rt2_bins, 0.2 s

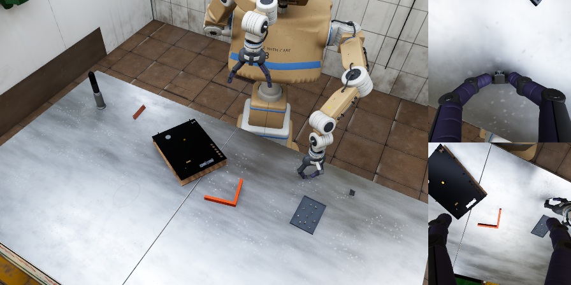R 400 -86 423, 0 0 -100, 0 100 0, 126, tips 0 -74 146, 0 74 147. L 479 203 19, 0 -1 -100, 32 -95 1, 21, tips 0 19 146, 0 -18 147. Base. Camera 1446 -32 1270, -65 -12 -75, -17 98 0

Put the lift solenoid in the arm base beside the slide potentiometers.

0 128 128 128 128 128 128 0 128 128 128 128 128 128 128 128 126 128 128 128 212 128 128 128 128 128 128 128 128 128
